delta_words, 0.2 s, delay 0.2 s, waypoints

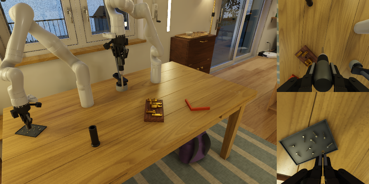R -648 618 774, -3 100 -4, 79 0 -61, 2. L -113 311 958, 0 100 0, -70 0 72, 31. Camera 687, -1 48 88, 100 3 0

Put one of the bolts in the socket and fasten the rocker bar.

R right 67 up 27 away 23 tipaway 11 cw 2 tipright 9 close 2 L right 0 tipaway 0 close 31
